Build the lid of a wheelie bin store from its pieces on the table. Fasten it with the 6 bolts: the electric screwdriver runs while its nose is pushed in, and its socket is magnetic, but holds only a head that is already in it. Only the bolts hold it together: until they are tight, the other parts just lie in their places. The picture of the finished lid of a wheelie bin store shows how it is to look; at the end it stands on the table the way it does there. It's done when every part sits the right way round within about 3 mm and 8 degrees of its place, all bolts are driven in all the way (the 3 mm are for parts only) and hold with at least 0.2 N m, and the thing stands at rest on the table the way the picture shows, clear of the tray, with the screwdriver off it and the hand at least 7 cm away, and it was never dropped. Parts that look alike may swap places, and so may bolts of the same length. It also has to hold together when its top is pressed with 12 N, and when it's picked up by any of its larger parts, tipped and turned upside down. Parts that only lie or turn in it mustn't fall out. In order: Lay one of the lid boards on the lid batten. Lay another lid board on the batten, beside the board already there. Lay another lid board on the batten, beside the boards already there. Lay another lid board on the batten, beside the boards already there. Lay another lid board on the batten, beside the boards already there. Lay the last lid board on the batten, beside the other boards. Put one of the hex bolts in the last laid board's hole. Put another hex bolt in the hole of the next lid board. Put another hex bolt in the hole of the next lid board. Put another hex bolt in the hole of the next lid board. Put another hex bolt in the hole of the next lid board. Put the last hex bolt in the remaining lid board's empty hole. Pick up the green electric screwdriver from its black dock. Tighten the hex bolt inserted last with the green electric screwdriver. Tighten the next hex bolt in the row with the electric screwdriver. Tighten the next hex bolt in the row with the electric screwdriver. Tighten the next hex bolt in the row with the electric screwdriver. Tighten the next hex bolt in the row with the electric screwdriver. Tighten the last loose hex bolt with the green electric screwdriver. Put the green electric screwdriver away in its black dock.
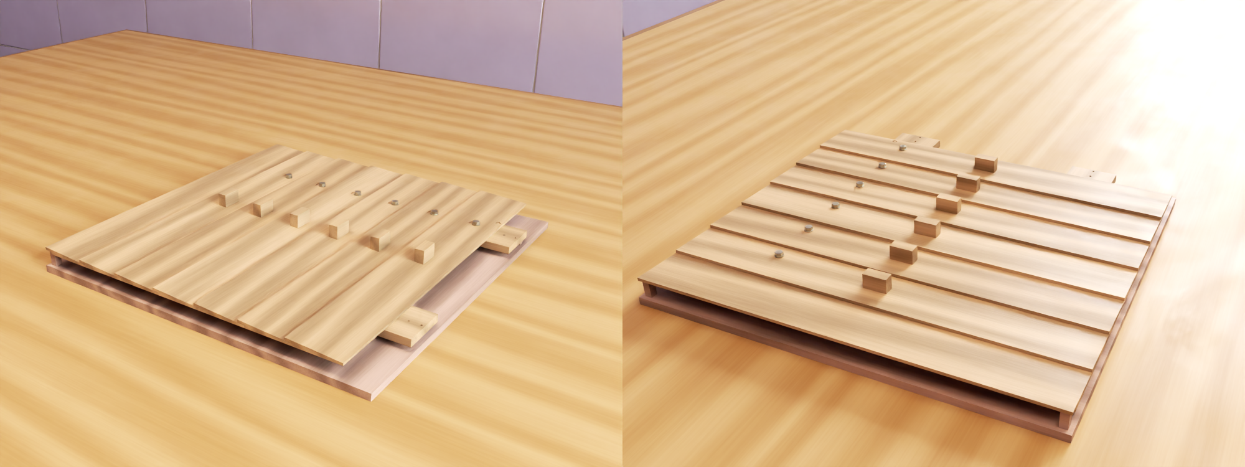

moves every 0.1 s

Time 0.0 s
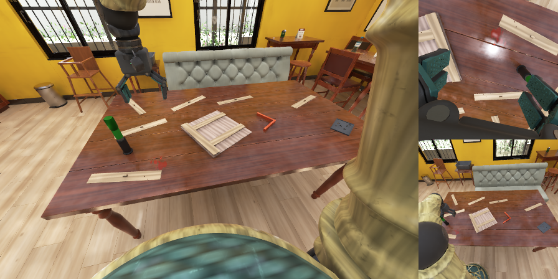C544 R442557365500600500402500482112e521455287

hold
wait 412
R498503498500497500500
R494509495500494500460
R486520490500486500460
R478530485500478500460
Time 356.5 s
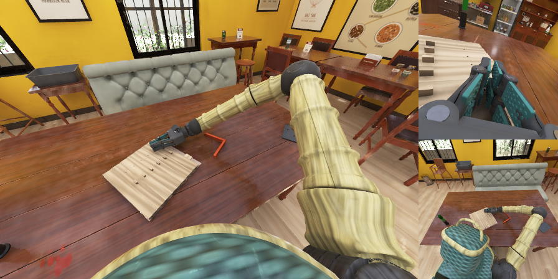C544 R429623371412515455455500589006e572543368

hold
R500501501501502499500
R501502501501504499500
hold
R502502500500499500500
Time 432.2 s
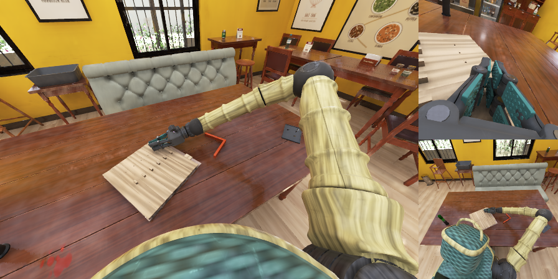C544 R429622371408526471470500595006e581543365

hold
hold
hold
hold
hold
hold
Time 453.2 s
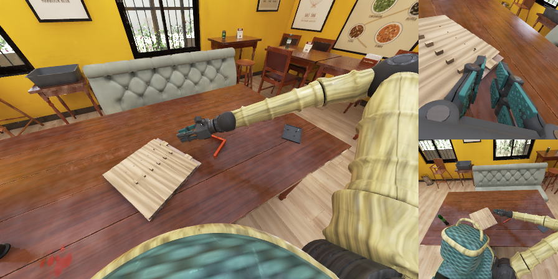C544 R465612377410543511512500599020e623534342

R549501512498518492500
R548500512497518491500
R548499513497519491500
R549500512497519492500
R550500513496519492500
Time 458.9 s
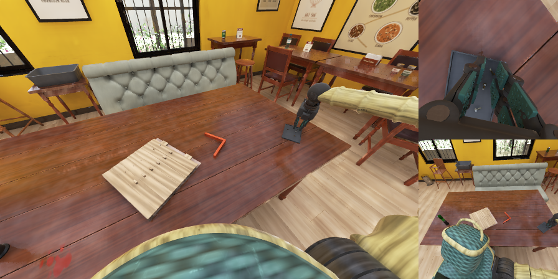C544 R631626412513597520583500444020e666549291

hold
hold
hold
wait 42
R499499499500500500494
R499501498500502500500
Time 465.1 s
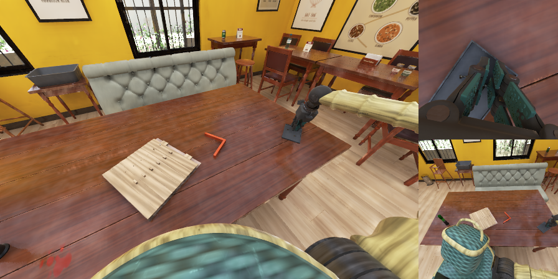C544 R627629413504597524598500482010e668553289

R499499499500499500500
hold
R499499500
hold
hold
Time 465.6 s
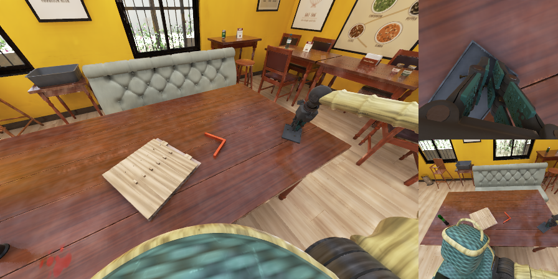C544 R627629413504597524599500483010e668553289

R500500499
R500501499
R500502500
hold
R499499500
hold
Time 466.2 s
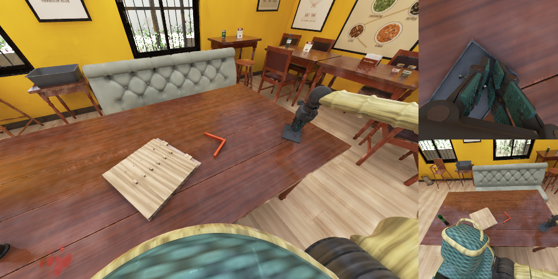C544 R628629413504597524599500483010e668553289

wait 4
R500499499500500500490
hold
hold
R499500500
hold
hold
hold
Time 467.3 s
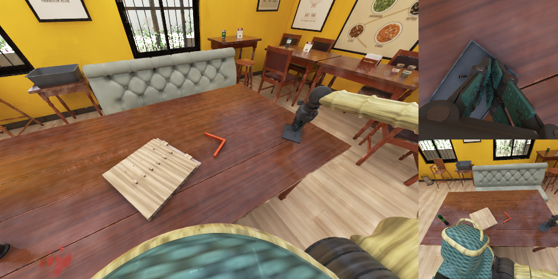C544 R628629413504597524599501483006e668553289

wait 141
R499496500
R499489500
R496478499
R489467498500499500500
R475469495499496500500
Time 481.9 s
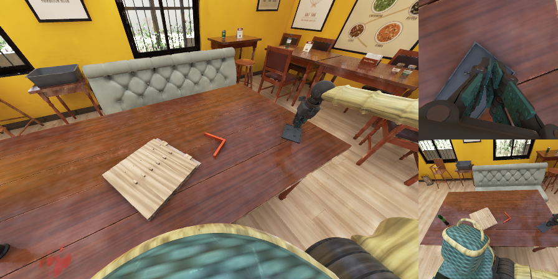C544 R625621413503597524599501484006e667551288

R459478491499494499500
R449489489500493499500
R446496488500493500500
R445500488499492501500
R445502488499492501500
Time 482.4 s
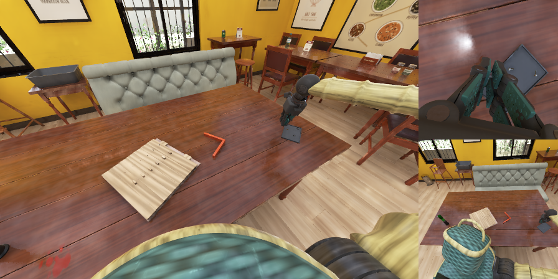C544 R602615408502597524600500494006e661540294

R447503488499492501500
R449502489500492501500
R450503489500492501500
R446503488500492501500
R443501486500492501500
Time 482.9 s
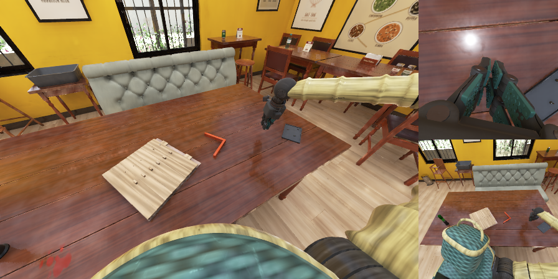C544 R572616402498597523599500511006e653529304

R443501485499492501500
R445502487499493501500
R446504488499493501500e471484527
R454511490500493501500
R468521493500495501500
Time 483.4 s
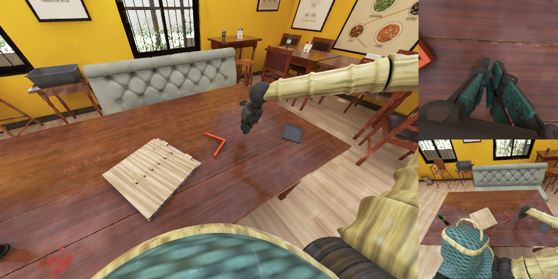C544 R544619396495597522597500524006e638519319

R484524497
R495520500500499501500
R500511500
hold
R500500500
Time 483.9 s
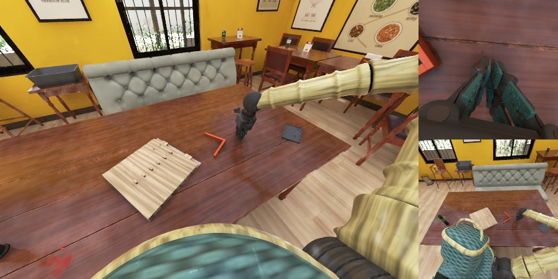C544 R539627395494597521597501526006e635520324

R499500500
hold
R500500500
R500502501
R501504501
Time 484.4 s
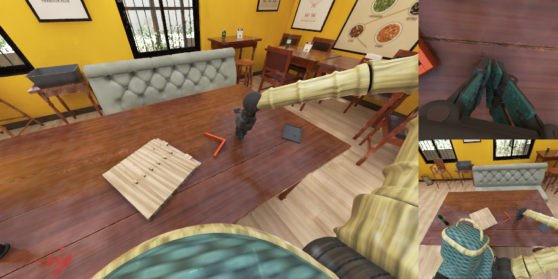C544 R540628395494597521597501526006e635520324

R500504500
R500503499
R499503499
hold
R500502500
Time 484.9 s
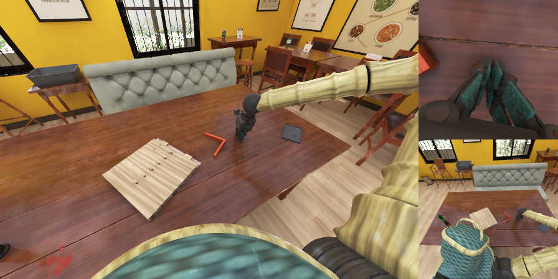C544 R540630395494597521597501526006e635521324

R500502500500500500515
R500501500500500500514
hold
hold
hold
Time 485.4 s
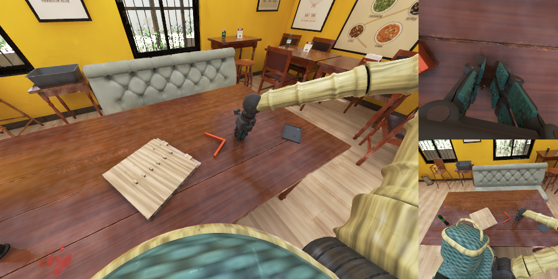C544 R540630395494597521597501526020e635521325

hold
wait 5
R500499500499503499500
R500497501496506499500
R500496502493511499500
R501497502490515499500
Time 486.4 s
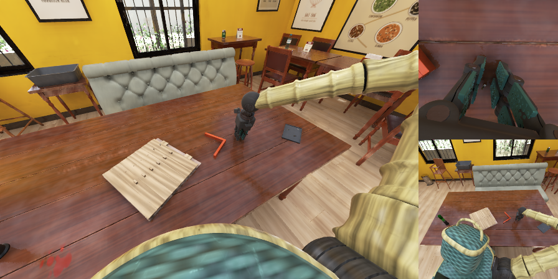C544 R540629396496599516599501517020e632519326

R502498502490515499500
R501498502491514499500
R500499500494509499500
R500499500
hold
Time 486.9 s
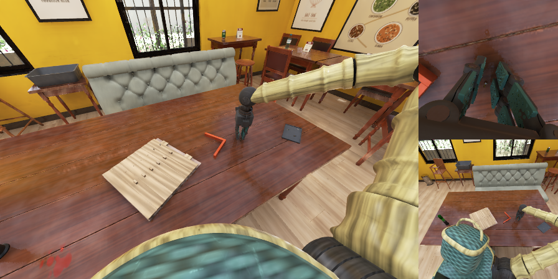C544 R541629396500600503600501497020e628518329

hold
R499500500
hold
hold
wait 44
R500500500500500500494
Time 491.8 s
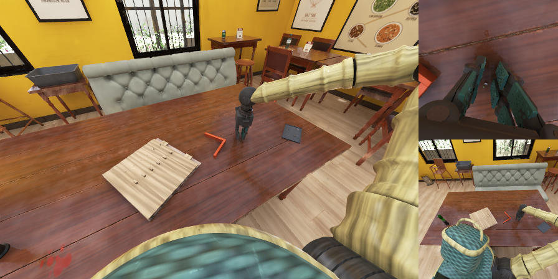C544 R541629396500600504600501498020e628518330

R500501499
R501503499500501500500
R501505499
R500505499
R499503500
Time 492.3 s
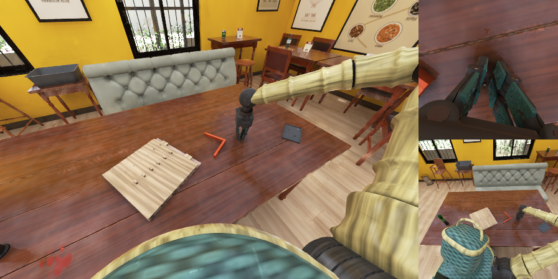C544 R541631396499600504600501497014e628519330

R499502500
hold
R500501499
R500502500
R500500500
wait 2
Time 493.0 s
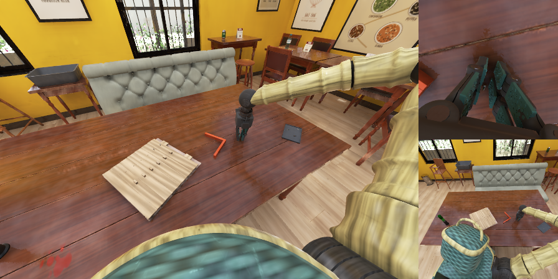C544 R541631396500600503600501497014e627519330

hold
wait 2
R499500500500500500486
hold
R500500500
hold
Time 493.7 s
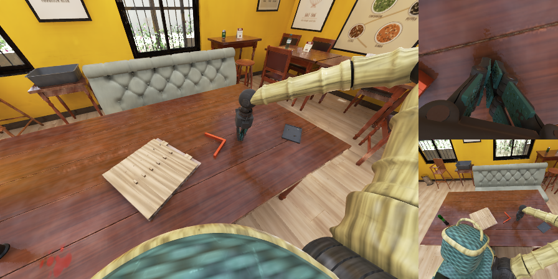C544 R541631396500600503600501497006e627519330

hold
hold
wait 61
R499496499
R500490499
R496480499501499499500
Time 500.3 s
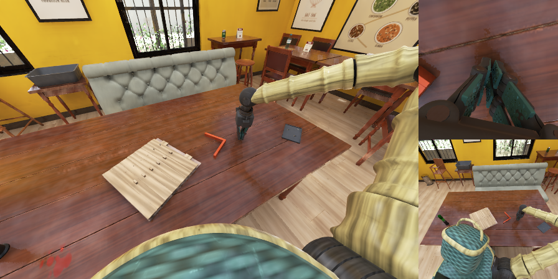C544 R541628396500600504600501497006e628518329

R490469497503496499500
R476466494506489500500
R460472489511482501500
R448482486514477503500
R443489484515474504500
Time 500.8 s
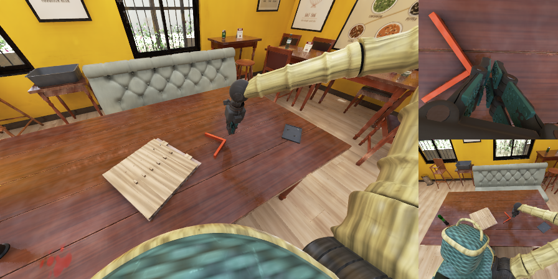C544 R522615391495598521597500526006e623510328

R442494484515474506500
R441498483515474508500
R442498482514473510500e491507512
R444497482513473511500
R447496482511473512500
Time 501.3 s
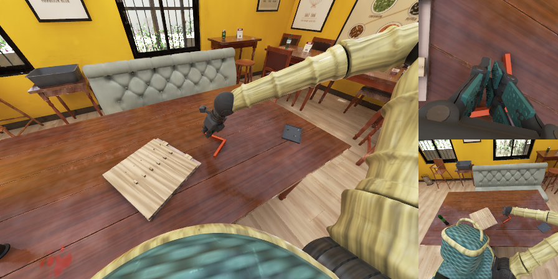C544 R491613382467587536573499568006e615509334

R448497480510473514500
R449497481509473515500
R449497482508473516500
R450497483507473516500
R451497484506473516500
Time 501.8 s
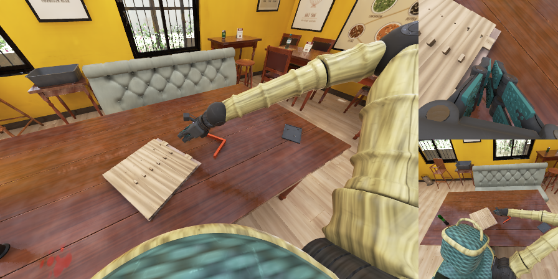C544 R466611374434571525536500593006e611517342

R459497486503477515500
R472499491501484511500
R480499495501489508500
R483498498501491507500
R484498497501491506500
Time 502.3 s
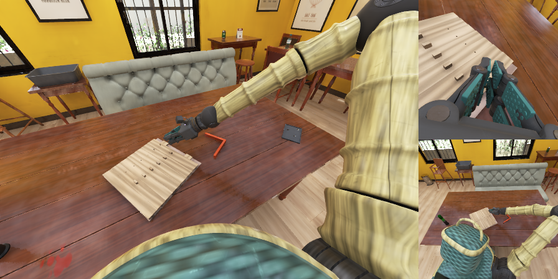C544 R450610369416555505505500600006e591504344

R483499496500490506500
R473500494499484509500
R460500491498478513500
R452502489497475515500
R454504490496475515500
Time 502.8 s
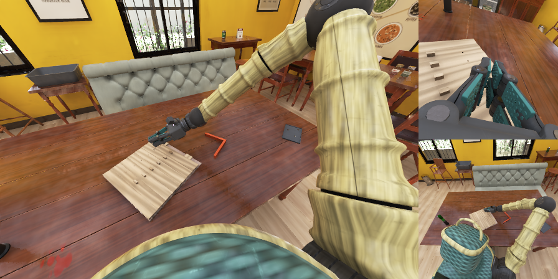C544 R431610365411536472470500595006e566503351

R465512492496480512500
R476521494496487508500
R488522497498494505500
R496518500
R499510500
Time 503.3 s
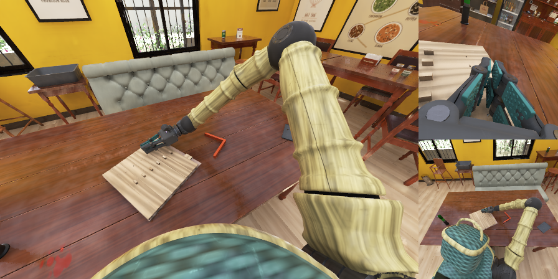C544 R422620363414526455454500589006e552519361

hold
hold
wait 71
R500501499
R500502499
R500503499
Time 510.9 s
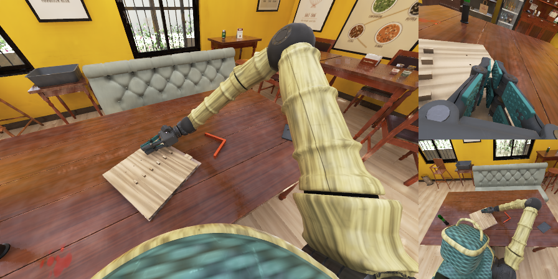C544 R422620363414526456454500589006e552520362

R500504499
R500504499
R500503500
hold
R499501500
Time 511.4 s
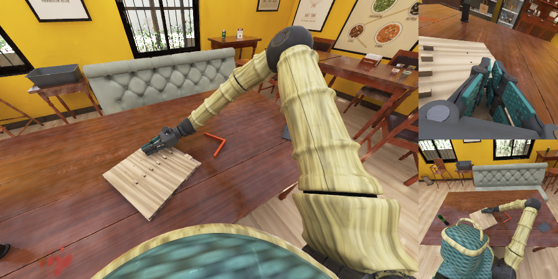C544 R422622363414526456454500589006e552521362

hold
hold
R501500500
R501501500
hold
R500502500
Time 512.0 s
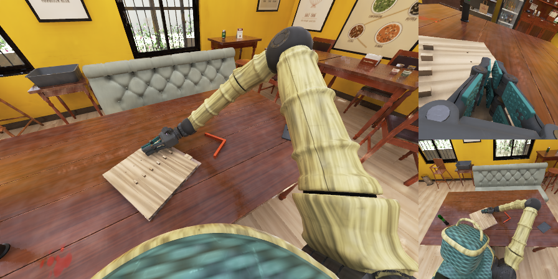C544 R422622363414526456454500589006e552522363

R499502500
R500500500
hold
hold
hold
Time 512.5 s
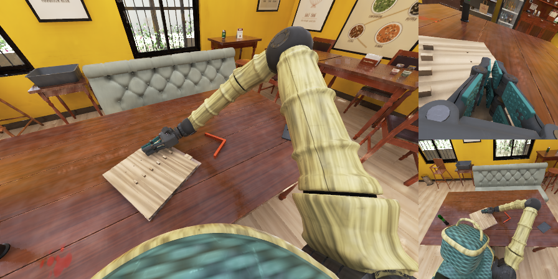C544 R422622363414526456454500589006e552522363

hold
hold
hold
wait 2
R499498499
R499494499
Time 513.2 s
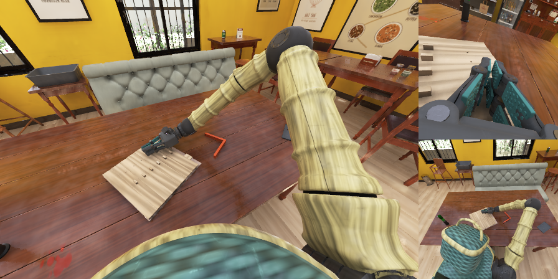C544 R422622363414526456454500589006e552521362

R499493500
R499496500
hold
hold
hold
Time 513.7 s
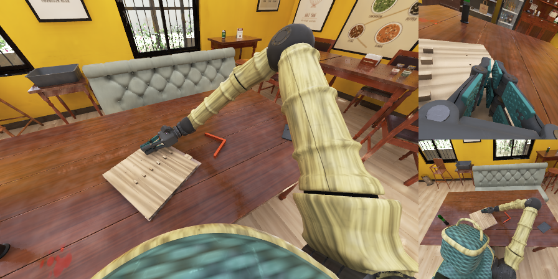C544 R422620363414526456454500589006e552520362

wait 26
R500500500
R501501500
R501502500
R500503500
hold
R500502500
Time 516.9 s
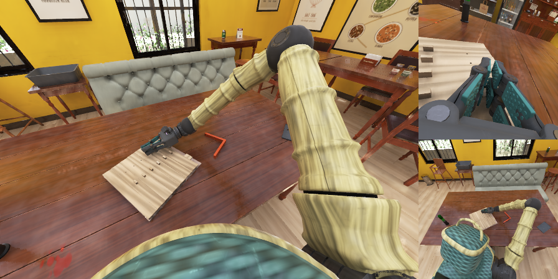C544 R422622363414526456454500589006e552521362

R500502500
hold
R499500499
hold
R500501499
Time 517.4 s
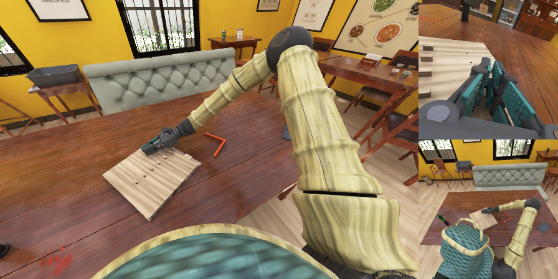C544 R422622363414526456454500589006e552521362

hold
R500501500
R500501500
R500502500
R500502500
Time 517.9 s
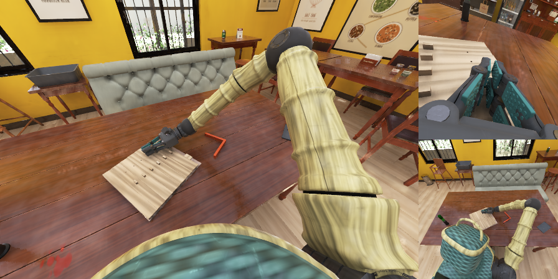C544 R422623363414526456454500589006e552522363

R499502500
R499502500
hold
R500501500
R500501499
hold
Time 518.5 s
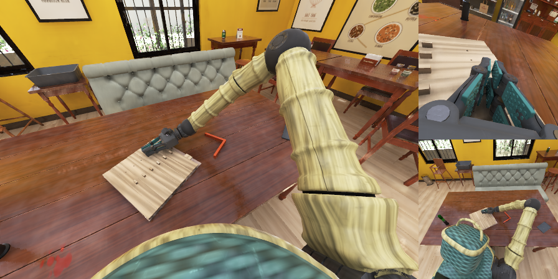C544 R422624363414526456454499589006e552523363

hold
hold
hold
R500501500499500500514
R500501500499500500509
hold
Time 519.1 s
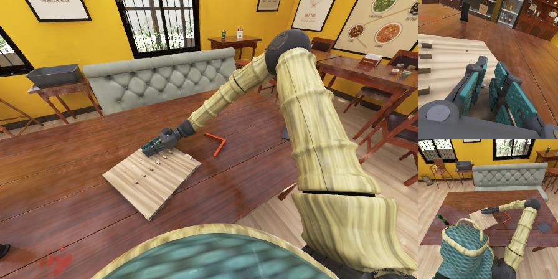C544 R422624363414525456454500589018e552523363

hold
hold
hold
hold
hold
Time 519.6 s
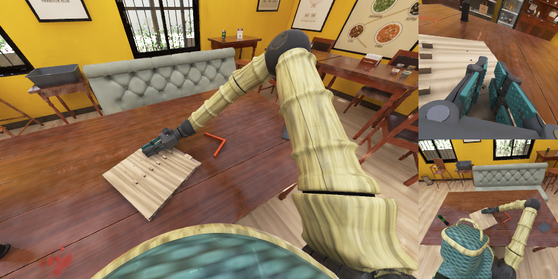C544 R422624363414525456454500589015e552523363

hold
hold
hold
hold
hold
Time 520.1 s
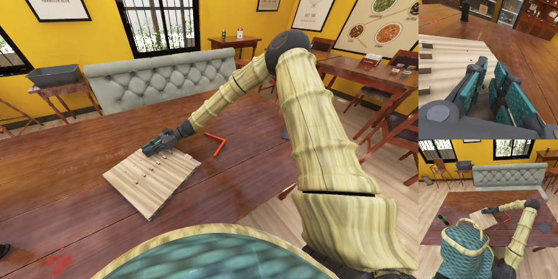C544 R422624363414525456454500589015e552523363

hold
hold
hold
hold
hold
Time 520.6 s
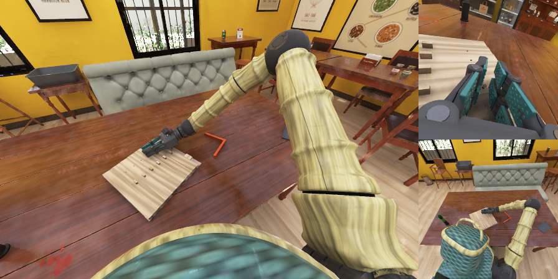C544 R422624363414525456454500589015e552523363

hold
hold
hold
hold
hold
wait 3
